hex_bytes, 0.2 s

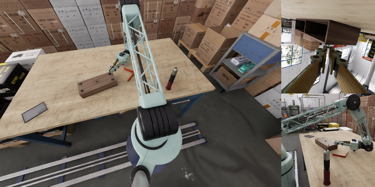R -266 582 662, -43 1 -90, 90 5 -43, 6. Base. Camera 668, 0 82 57, 100 0 0

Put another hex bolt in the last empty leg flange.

80D7FC7F6800800800F83800800800
